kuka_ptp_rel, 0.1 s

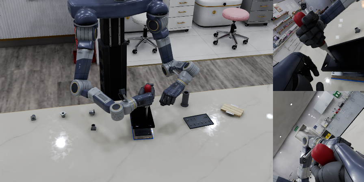R joints 28 32 -52 68 123 -84 -3, 403 31 248, -76 64 11, 65 76 9, 0, tips 35 62 104, 20 35 71, 5 36 69, -9 32 63, -22 31 60. L joints 38 23 -38 97 62 -86 -55, 468 93 147, 10 -27 -96, -35 89 -29, 6, tips 18 -32 107, 18 -62 108, 7 -43 74, -10 -40 66, -21 -40 59. Torso joints 591. Base. Camera 1615 -572 1149, -75 33 -57, 38 92 2

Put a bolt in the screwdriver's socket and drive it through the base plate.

R: PTP_REL {A1 -0.03, A2 -0.27, A3 -0.03, A4 -0.29, A5 -0.14, A6 -0.13, A7 -0.44}
L: GRIP(5.2)
